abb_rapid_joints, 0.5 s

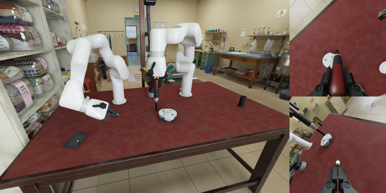R joints -49 26 19 118 44 81 -98, 481 -368 123, 0 89 -46, 70 -33 -64, 3. L joints 39 25 10 74 -4 82 12, 467 -105 287, -1 1 -100, -60 -80 0, 30. Camera 1170 -324 527, -89 19 -41, 21 98 -2
T_ROB_R: MoveAbsJ [-48.7,25.6,19.5,117.7,44.2,80.6,-98.0], vmax, fine, tool0;
T_ROB_R: g_MoveTo 2.8;
T_ROB_L: MoveAbsJ [39.4,25.4,10.3,73.8,-4.1,81.8,12.5], vmax, fine, tool0;
T_ROB_L: g_MoveTo 30.3;

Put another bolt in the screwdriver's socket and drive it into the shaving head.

T_ROB_R: MoveAbsJ [-44.3,20.2,28.2,131.3,54.8,68.2,-126.0], vmax, fine, tool0;
T_ROB_R: g_MoveTo 0.4;
T_ROB_L: MoveAbsJ [39.3,25.1,10.3,74.2,-4.1,81.3,12.3], vmax, fine, tool0;
T_ROB_L: g_MoveTo 0.0;
